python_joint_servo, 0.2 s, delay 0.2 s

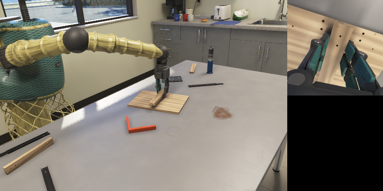R joints 105 18 60 73 112 71 -30, 895 -28 810, 1 0 -100, 98 -20 1, 33. Torso joints 528. Base. Camera 1097 -1289 1374, -23 88 -42, 97 22 -6
arm.servo_j([1.828, 0.308, 1.048, 1.282, 1.951, 1.231, -0.520])
arm.gripper.move(0.033)
torso.move(0.528)
base.move(0.000, 0.000, 0.000)

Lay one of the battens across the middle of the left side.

arm.servo_j([1.819, 0.305, 1.045, 1.278, 1.946, 1.223, -0.519])
arm.gripper.move(0.000)
